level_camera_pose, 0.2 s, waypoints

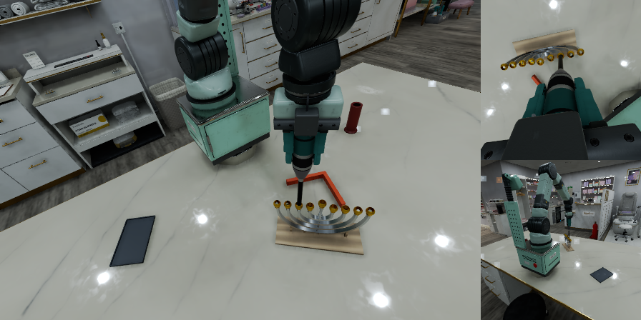R 73 281 294, 0 100 0, -98 0 21, 37. Camera 1330, -10 68 72, 99 15 0
R518570324500600500402500521037

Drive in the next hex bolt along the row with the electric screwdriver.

R518570324500600500402499521021
